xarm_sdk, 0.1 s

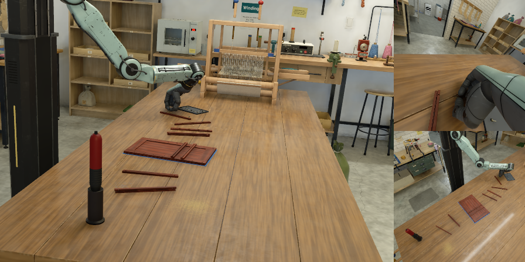R 387 432 1, -12 -16 -98, -74 67 -2, 0, tips 22 42 129, 24 70 131, 8 52 89, -13 49 79. Base. Camera 1140 -1741 566, -26 93 -28, 96 29 7
arm.set_servo_cartesian([387.2, 432.4, 0.7, -178.8, -11.6, -132.3])
arm.set_gripper_position(0)
arm.move_thumb(22.0, 42.4, 129.0)
arm.move_index(24.1, 70.4, 130.9)
arm.move_middle(8.3, 51.9, 89.3)
arm.move_ring(-13.2, 48.8, 79.2)
base.move(0.0, 0.0, 0.0)

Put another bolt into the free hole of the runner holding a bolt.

arm.set_servo_cartesian([387.2, 432.5, -1.5, -178.8, -11.6, -132.3])
arm.move_thumb(22.1, 42.5, 129.0)
arm.move_index(23.9, 70.4, 130.9)
arm.move_middle(8.3, 52.0, 89.5)
arm.move_ring(-13.2, 48.8, 79.3)
base.move(0.2, 0.0, 0.0)
